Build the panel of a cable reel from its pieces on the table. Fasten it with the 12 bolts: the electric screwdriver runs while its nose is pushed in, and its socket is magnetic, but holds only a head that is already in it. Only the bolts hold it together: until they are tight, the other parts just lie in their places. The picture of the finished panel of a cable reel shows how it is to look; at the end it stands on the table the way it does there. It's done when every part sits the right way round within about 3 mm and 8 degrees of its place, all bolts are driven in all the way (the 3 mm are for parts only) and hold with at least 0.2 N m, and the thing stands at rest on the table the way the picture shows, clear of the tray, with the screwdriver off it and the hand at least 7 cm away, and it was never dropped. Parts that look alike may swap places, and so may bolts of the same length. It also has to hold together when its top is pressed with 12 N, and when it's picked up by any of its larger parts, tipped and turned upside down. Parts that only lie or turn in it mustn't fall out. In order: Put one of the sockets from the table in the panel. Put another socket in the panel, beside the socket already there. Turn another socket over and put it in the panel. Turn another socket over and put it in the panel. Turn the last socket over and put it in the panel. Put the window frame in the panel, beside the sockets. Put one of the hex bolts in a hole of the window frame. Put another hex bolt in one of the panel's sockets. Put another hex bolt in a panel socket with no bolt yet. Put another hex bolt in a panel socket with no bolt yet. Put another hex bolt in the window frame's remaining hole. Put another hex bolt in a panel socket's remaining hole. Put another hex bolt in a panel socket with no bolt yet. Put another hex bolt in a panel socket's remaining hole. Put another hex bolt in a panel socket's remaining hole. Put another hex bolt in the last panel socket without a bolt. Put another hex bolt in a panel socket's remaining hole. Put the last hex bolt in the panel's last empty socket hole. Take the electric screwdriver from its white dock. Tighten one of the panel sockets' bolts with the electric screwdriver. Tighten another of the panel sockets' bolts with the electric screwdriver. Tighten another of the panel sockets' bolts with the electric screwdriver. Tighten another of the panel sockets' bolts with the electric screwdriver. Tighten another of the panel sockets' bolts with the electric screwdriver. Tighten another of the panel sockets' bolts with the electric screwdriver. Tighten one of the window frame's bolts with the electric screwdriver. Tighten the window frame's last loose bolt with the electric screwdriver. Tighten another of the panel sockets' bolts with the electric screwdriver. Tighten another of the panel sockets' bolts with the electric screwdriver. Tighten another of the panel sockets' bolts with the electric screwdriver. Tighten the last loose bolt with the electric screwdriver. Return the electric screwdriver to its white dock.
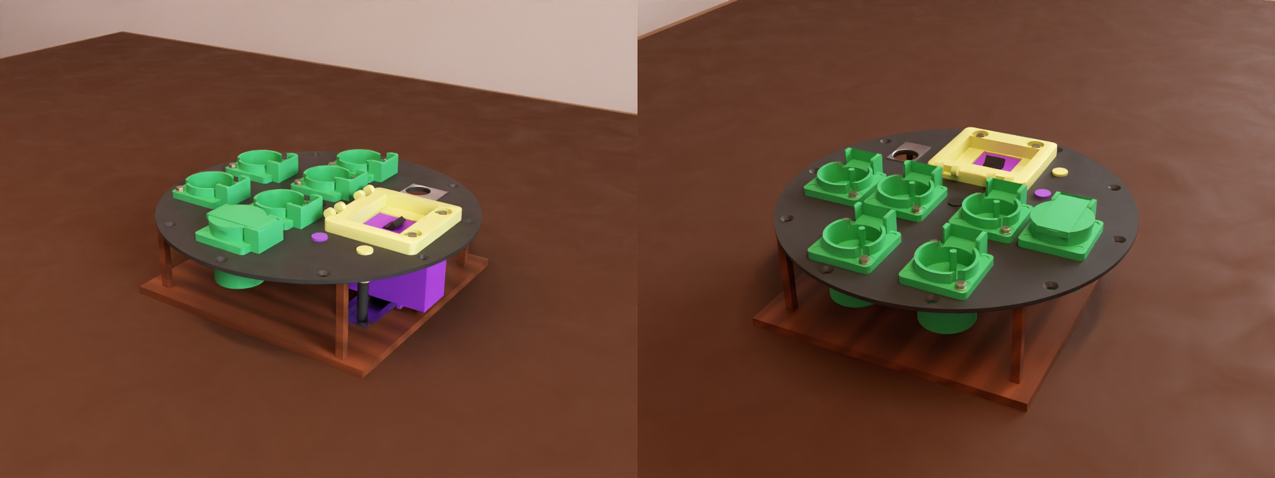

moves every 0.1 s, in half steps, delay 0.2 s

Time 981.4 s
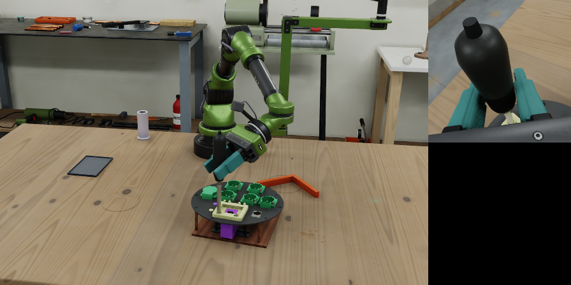C521 R497630539426550455448501586036e515569631

hold
R500502500
R500506500
R500508500
R500512500
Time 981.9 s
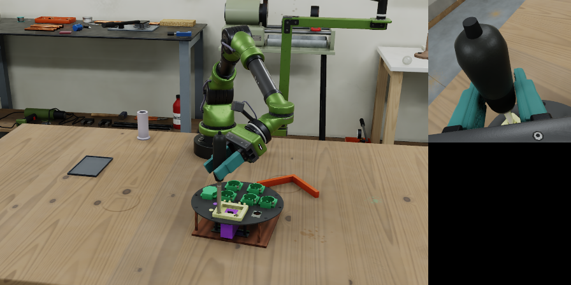C521 R497630539426550455448501586036e515569631

R500512500e494506492
R500512500
R497512501
hold
R499510502500502500500
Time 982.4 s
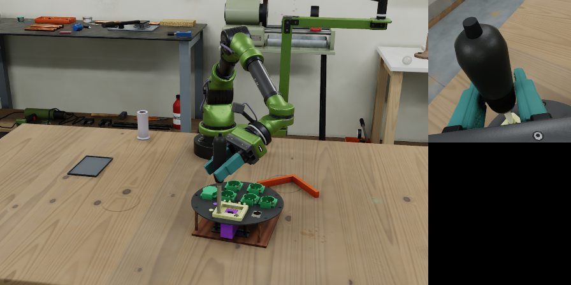C521 R498631539426550455448501585036e514569630

R500512500
hold
hold
R497510501
hold
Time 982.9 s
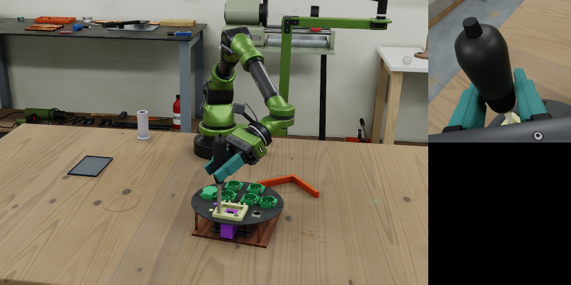C521 R498631539426550455449501586036e514570630

hold
hold
R500510500
hold
R499512502
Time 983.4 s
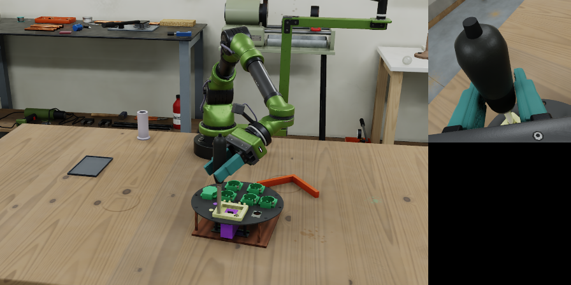C521 R498631539426550455449501586036e514570630

hold
hold
R498510499
hold
hold
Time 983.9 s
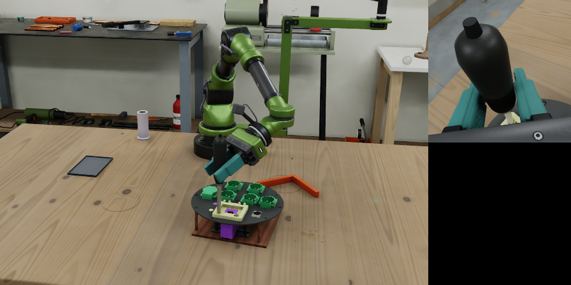C521 R498631539426549455449501586036e514570630

R499510502
hold
R498512499
hold
hold
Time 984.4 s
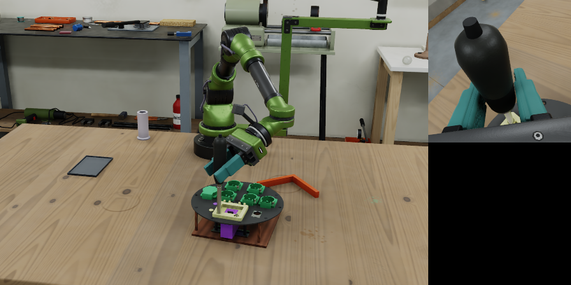C521 R498632539426549455449501586036e514570630

hold
hold
hold
hold
hold
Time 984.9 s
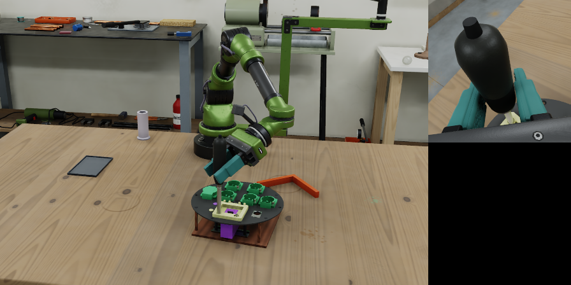C521 R498632539426550455449501586036e514570630

hold
hold
hold
hold
hold
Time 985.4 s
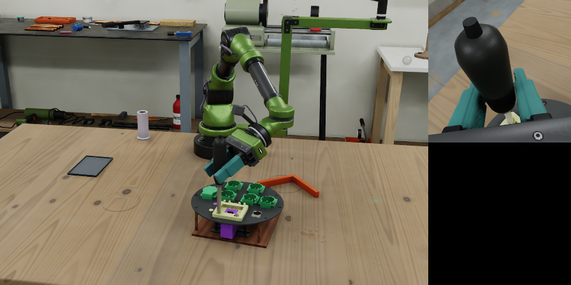C521 R498632539426550454448500585036e514570630

hold
hold
hold
hold
hold
hold
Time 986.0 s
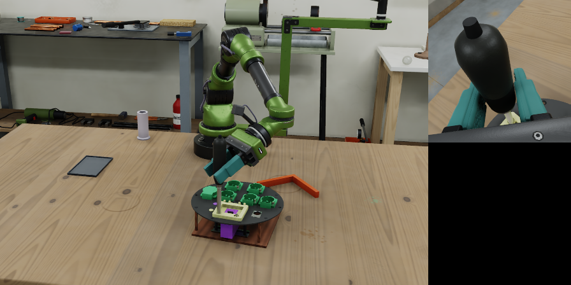C521 R498632539426550455449501586036e514570630

R500504500502500501500
R503500499503500503500
R509500492510500509500
R515502486516500516500
R518504483521500521500
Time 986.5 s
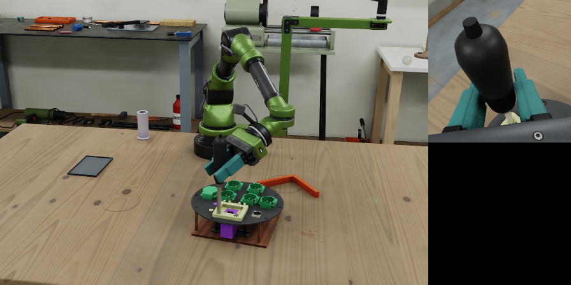C521 R498631538425549455448499586036e515570630

R521506479522500524500
R521506479520500523500
R521506481519498521500
R517506485517498518500
R514506488516498516500
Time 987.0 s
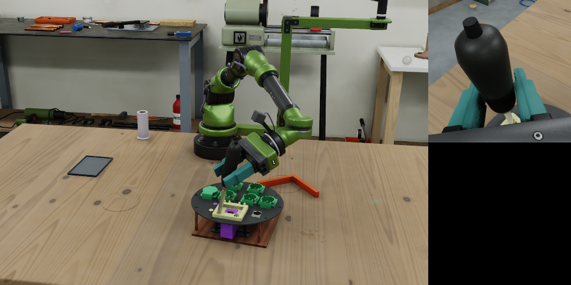C521 R503631534416542464452475584036e524583623

R509504490511500512500
R506502494506500506500
R503498497503500503500
R500494500
hold
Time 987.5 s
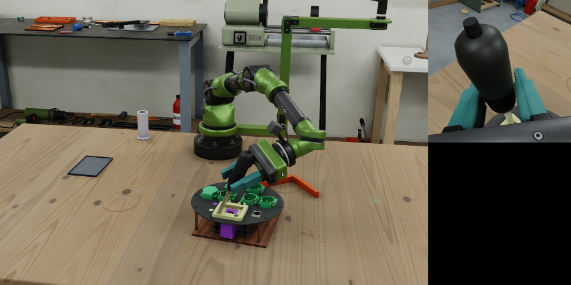C521 R506632531412535468455459580036e530594619

R498496499
hold
hold
hold
hold
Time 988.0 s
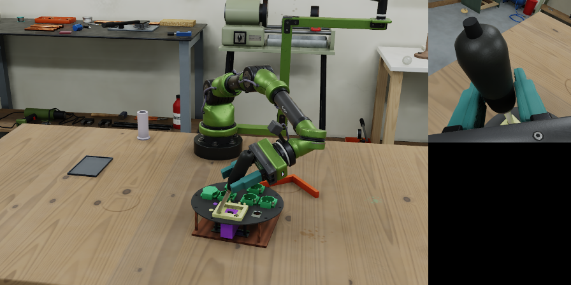C521 R506632530412535468455459579036e530594619

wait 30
R500496500
R500492500
R506486500499496497500
R515482499495490490500
R523482499492488485500
R523486499491486482500
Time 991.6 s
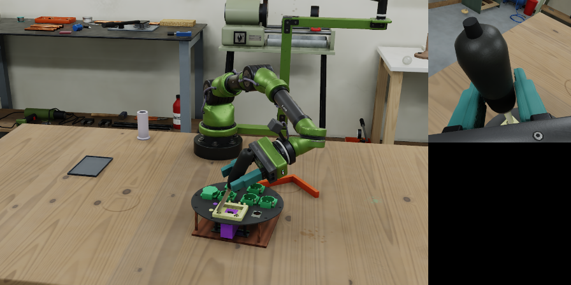C521 R507630530412535467454459579036e530592620

R521490498493486483500
R520494498494488486500
R515500499495490490500
R511506499496494492500
R506510500497496495500
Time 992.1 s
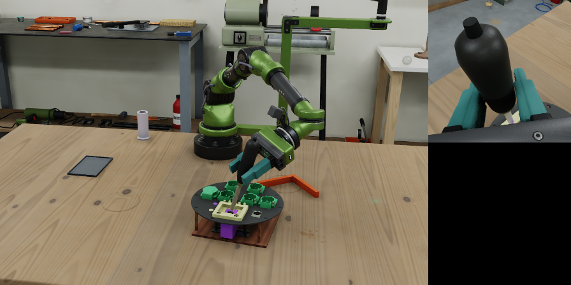C521 R512627530423544454440472575036e526581625

R502510501
R500506500
R500506500
hold
R497502501
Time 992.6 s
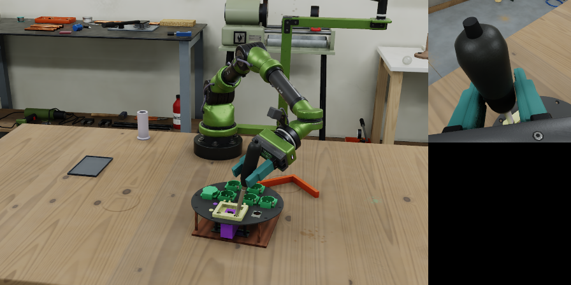C521 R514629530426546451436476573036e525579625

R494502505499500497500
R491500508497502497500
R493498508495500496500
R491498508495500494500
R489498507494500492500
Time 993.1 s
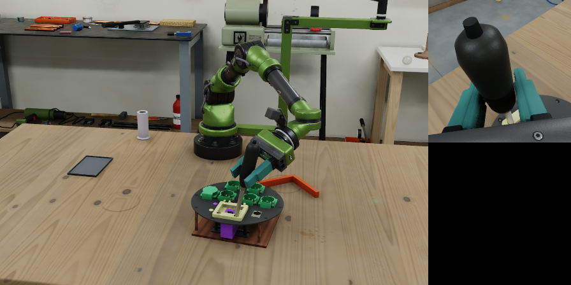C521 R513630530427547450436479574036e524578626

R489498507492500491500e477482507
R489498509490500491500
R488498511489502488500
R488498511489502488500
R490500512490500491500
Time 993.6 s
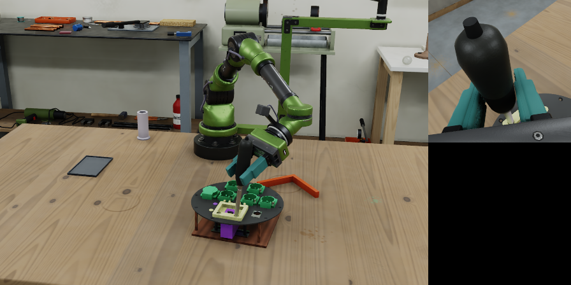C521 R511630532431549446434490575036e519573629

R493500508494500494500
hold
hold
hold
hold
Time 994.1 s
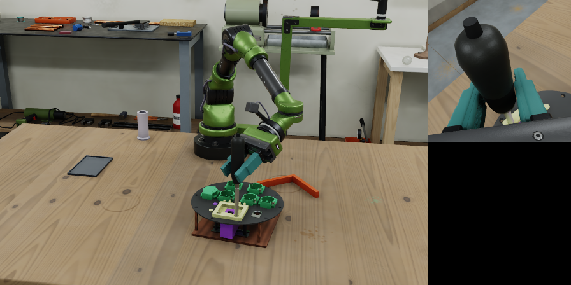C521 R508630535435550443434501576036e515569632

hold
hold
hold
hold
hold
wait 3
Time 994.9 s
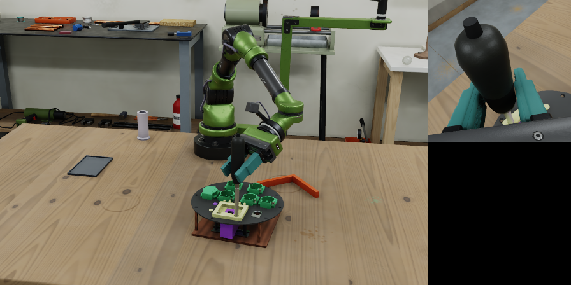C521 R508630535435550443434501576036e516569631

hold
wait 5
R500502500
R498506499
R500508500
R500512500
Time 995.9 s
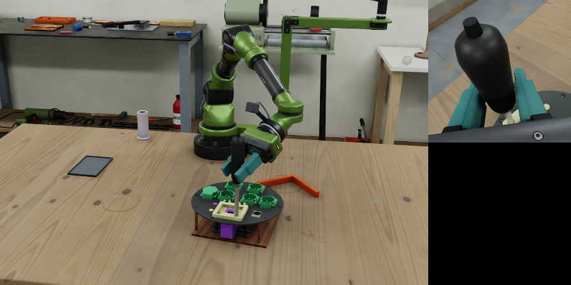C521 R509630535435550443434501576036e516569631

R500514500
hold
R500512500
hold
hold
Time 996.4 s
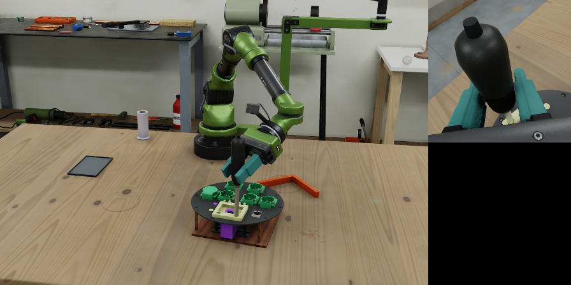C521 R509631535435550443434500576036e516569631

hold
hold
R500512500
hold
R498512499
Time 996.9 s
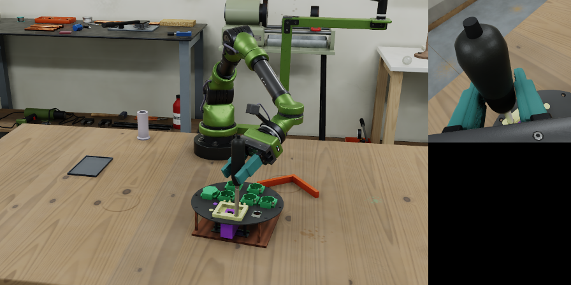C521 R509631535435550443434500576036e516569631

hold
hold
hold
hold
R500512500
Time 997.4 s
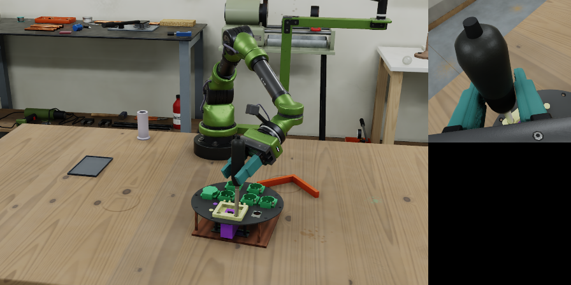C521 R509631535435550443434500576036e516569631

hold
hold
hold
hold
hold
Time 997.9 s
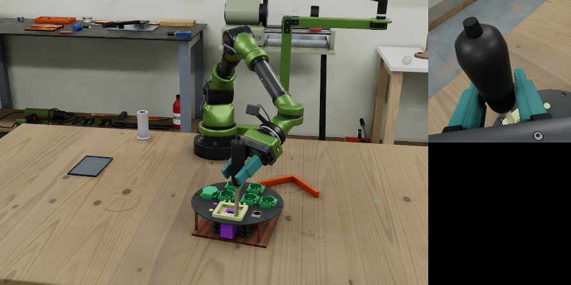C521 R509631535435550443434500576036e516569631

R500512500
hold
R498512499
hold
hold
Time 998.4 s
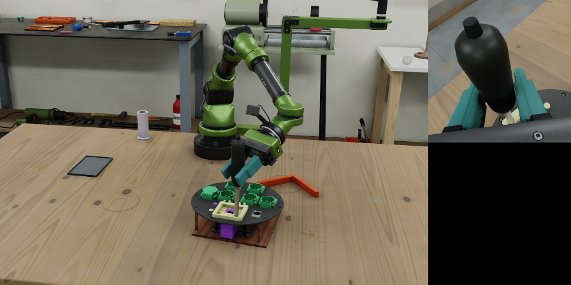C521 R509631535435550443434500576036e516569631

hold
hold
hold
hold
hold
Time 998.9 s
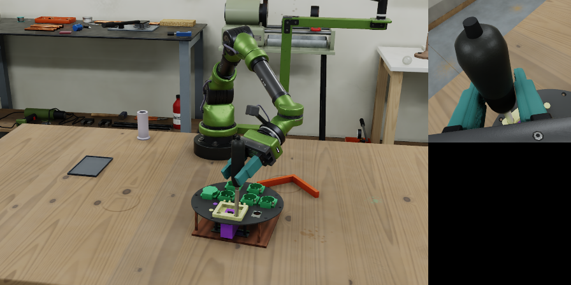C521 R509632534435550443434500576036e516569631

hold
hold
hold
hold
hold
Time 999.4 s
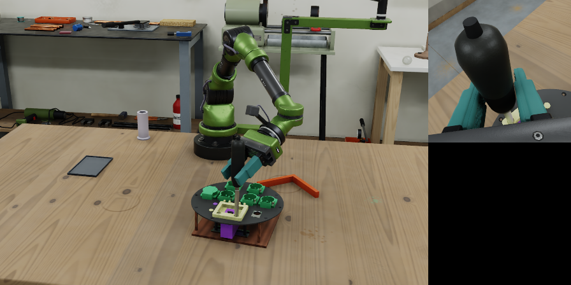C521 R509632534435550443434500576036e516569631

hold
hold
hold
hold
hold
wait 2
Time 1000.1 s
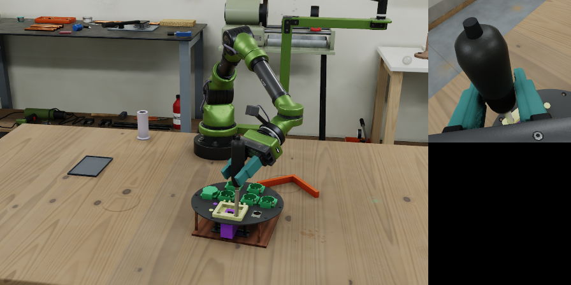C521 R509632534435550443434500576036e516569631

hold
hold
hold
hold
hold
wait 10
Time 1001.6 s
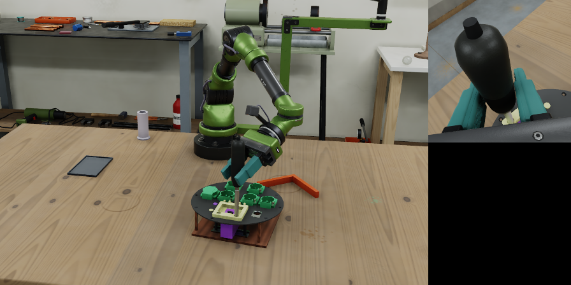C521 R509632534435550443434500576036e516569631

hold
hold
hold
hold
hold
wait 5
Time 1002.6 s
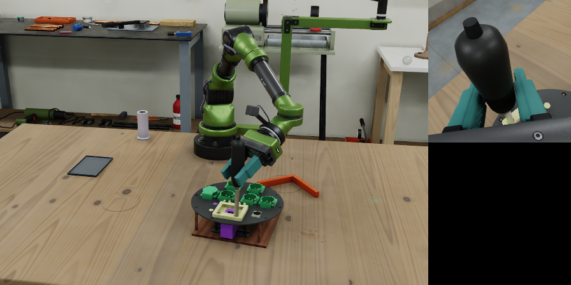C521 R509632534435550443434500576036e516569631

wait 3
R500508500
R501504498501500503500
R506502495506500506500
R512502489512500514500
R518504483519500521500
R521506481522500522500
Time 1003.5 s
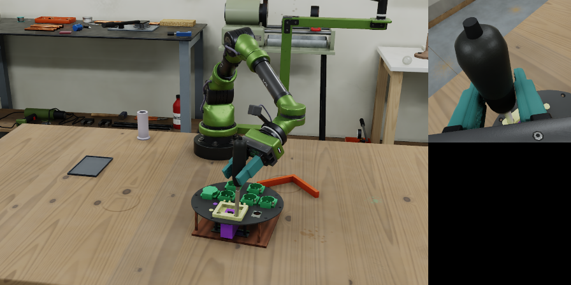C521 R509631534433549445435496576036e517570630

R521506479521498521500
R521508481520498523500
R518508483519498521500
R516508484515498517500
R512506487512498514500
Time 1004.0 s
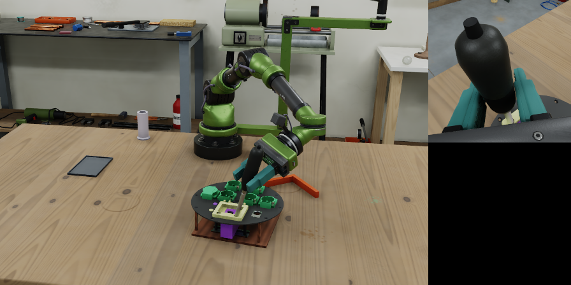C521 R515632529423544454439469572036e526583623

R509504490509498511500
R506502495
R503498499501500503500
R500496500
hold
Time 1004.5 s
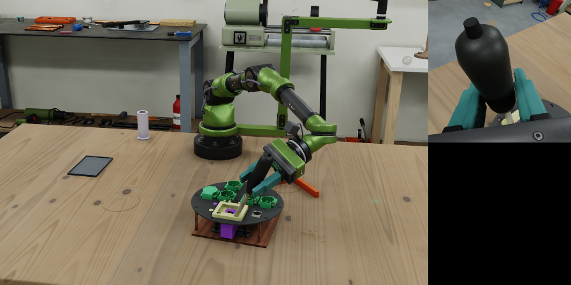C521 R517633526419541457442457569036e532593620

R500496500
hold
hold
R500498500
hold
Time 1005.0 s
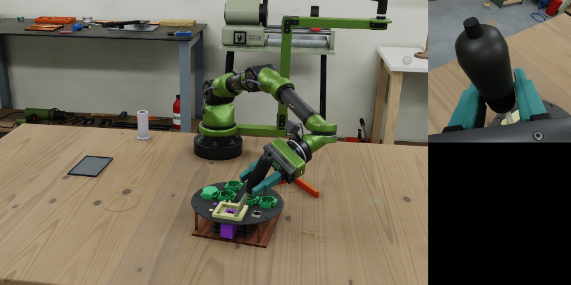C521 R517632526419541457442457569036e532593620

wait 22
R500498500
R500494500
R501490503
R508482528493506496500
R518478556488512492500
R524478569487514489500
R524484569485514489500
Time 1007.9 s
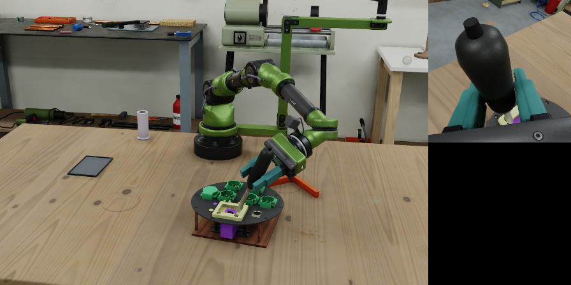C521 R519630530419541458443460572036e532590622

R524492564486514491500
R520498557488512492500e501470523
R515506545491510495500
R509510530495508496500
R505512516
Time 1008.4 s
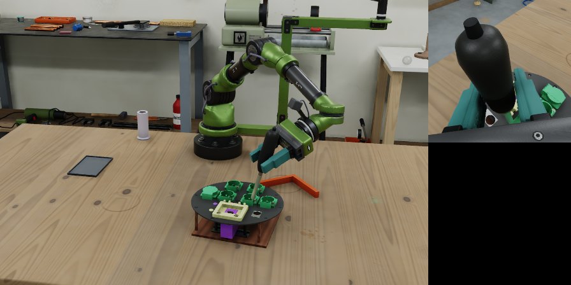C521 R525627547418543461448475582036e533577631

R503508505
R500506500
R500504500
R497502501
R497502501
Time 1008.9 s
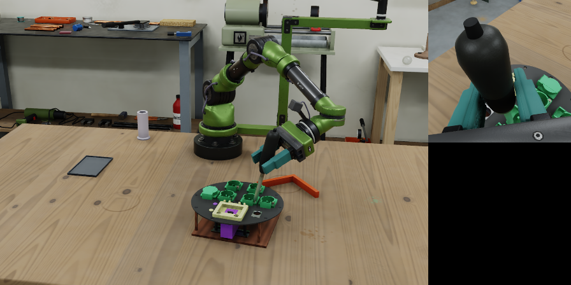C521 R526630550418543463450477584036e534576632

R494502505499500497500
R494502506497500495500
R491502508495500494500
R491502508494502494500
R492502506492502491500
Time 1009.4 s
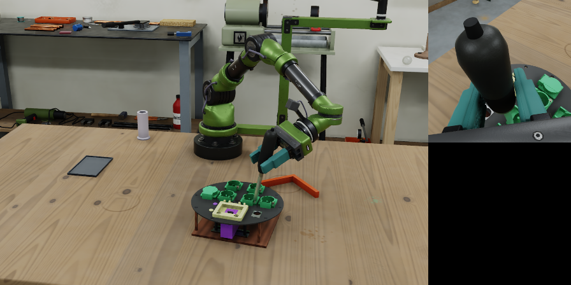C521 R525630551419544461449480584036e532574633

R492500506491500489500
R489500507489500488500
R487500508487500488500
R489500509489500488500
R491500508490500491500
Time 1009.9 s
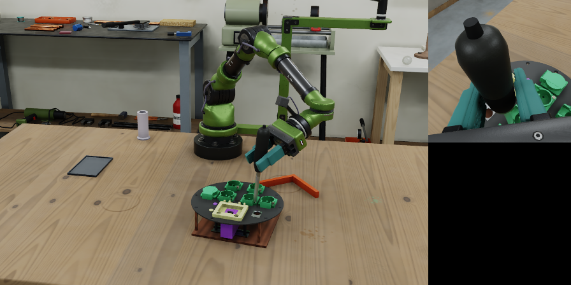C521 R522630552423548458448493585036e528569635

R496500505495500494500
hold
R500500500
hold
hold
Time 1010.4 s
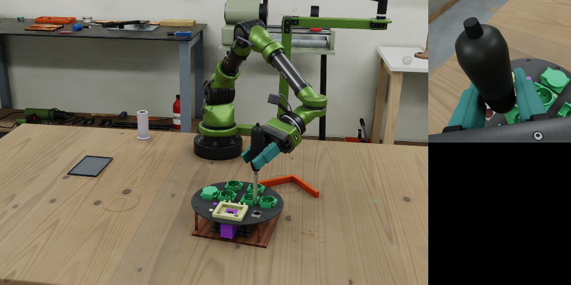C521 R520630554426550455448500585036e524566638

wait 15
R500502500
R500506500
R500508500
R499512502
R499512502
R499512502
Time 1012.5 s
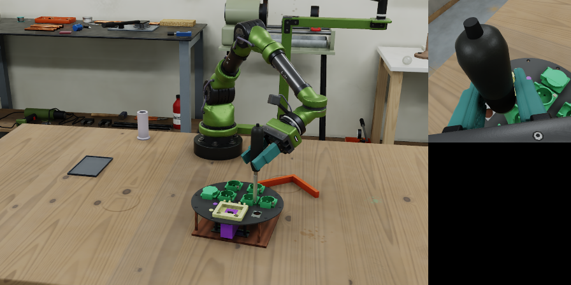C521 R520630554426550455448500585036e524566638

hold
hold
R500510500
R500512500
hold
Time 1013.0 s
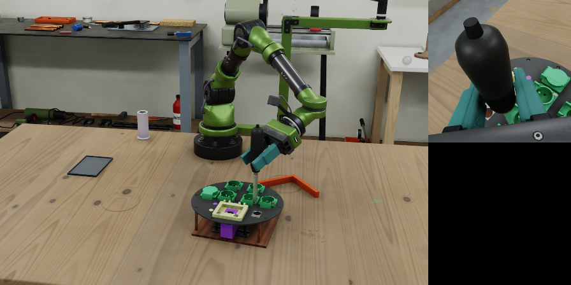C521 R520631554426550455448500585036e524566638

hold
hold
hold
hold
hold
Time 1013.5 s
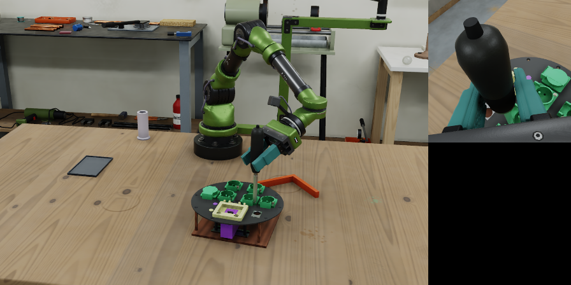C521 R520631554426550455448500585036e525566637

R498512499
hold
hold
hold
hold
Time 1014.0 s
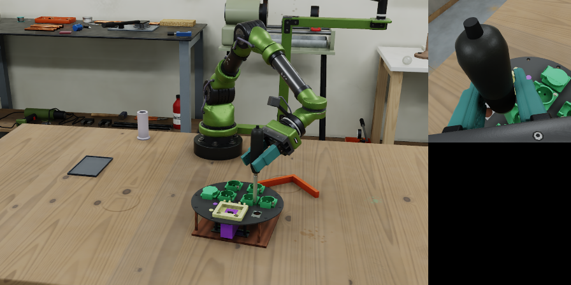C521 R520631554426551455448500585036e524566637

R500510500
hold
hold
hold
R498510499
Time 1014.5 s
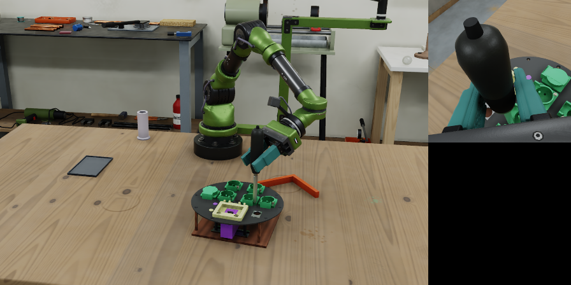C521 R520632554426550455448500585036e525566637

hold
hold
R500510500
hold
hold
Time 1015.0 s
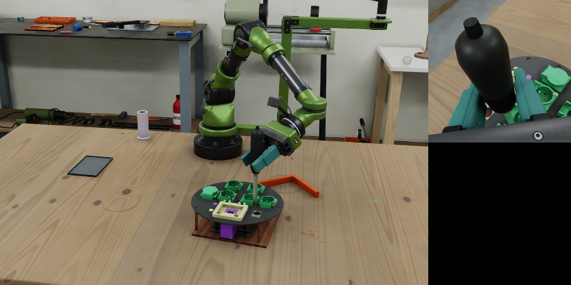C521 R520632554426551455448500585036e524566637

hold
hold
hold
hold
hold
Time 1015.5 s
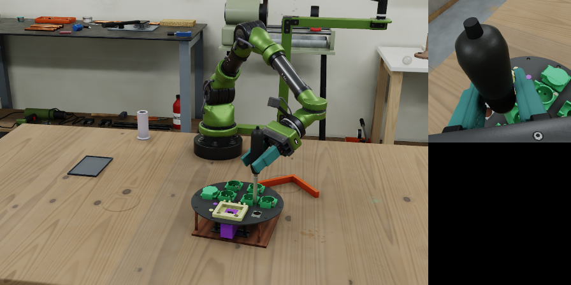C521 R520632554426550455448500585036e525566637

hold
hold
hold
hold
hold
